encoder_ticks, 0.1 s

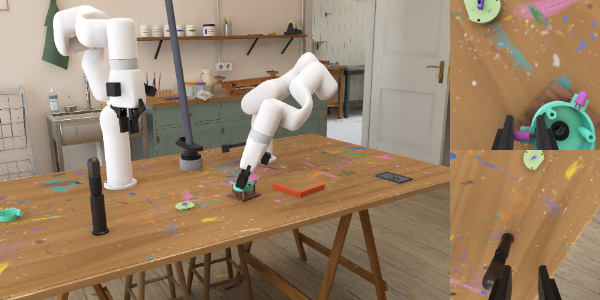R joints 56 -17 -57 112 -15 78 -113, 490 -400 311, 0 0 -100, 90 45 0, 28. L joints -26 58 71 109 -40 52 -65, 472 -24 74, -22 -32 -92, -83 56 0, 23. Camera 1656 -730 516, -85 46 -24, 48 88 -3
2684,1852,1400,3323,1878,2935,760,28,1747,2704,2851,3293,1597,2637,1303,23

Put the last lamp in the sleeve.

2684,1852,1400,3323,1878,2935,760,28,1750,2706,2847,3293,1595,2635,1304,20
